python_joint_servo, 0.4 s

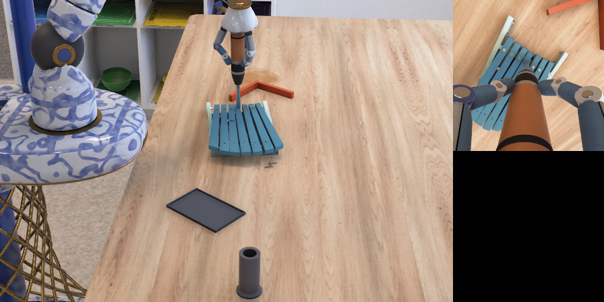R joints -31 32 14 97 -5 49 37, 424 338 176, 0 8 -100, 99 16 1, 29, tips 0 -26 145, 18 10 143, -18 10 142. Torso joints 529. Base. Camera 531 -1468 903, -7 87 -48, 100 8 0
arm.servo_j([-0.535, 0.560, 0.244, 1.690, -0.089, 0.850, 0.639])
arm.gripper.move(0.029)
arm.move_thumb(0.000, -0.026, 0.145)
arm.move_index(0.018, 0.010, 0.143)
arm.move_middle(-0.018, 0.010, 0.142)
torso.move(0.529)
base.move(0.000, 0.000, 0.000)

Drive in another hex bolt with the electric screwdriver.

arm.servo_j([-0.534, 0.556, 0.243, 1.697, -0.090, 0.847, 0.639])
arm.gripper.move(0.014)
arm.move_thumb(-0.001, -0.009, 0.138)
arm.move_index(0.002, -0.002, 0.134)
arm.move_middle(0.001, -0.002, 0.131)
